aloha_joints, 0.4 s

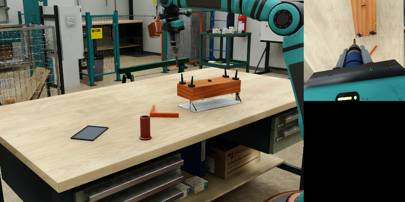R joints -16 14 72 -12 94 -75, 775 160 310, 6 -18 -98, -100 -1 -6, 37. Camera -587 1229 505, 80 -54 -26, -57 -82 -2
[-0.280, 0.239, 1.255, -0.202, 1.647, -1.308, 0.33]

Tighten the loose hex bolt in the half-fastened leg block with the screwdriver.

[-0.173, 0.179, 1.276, 0.003, 1.679, -1.399, 0.24]
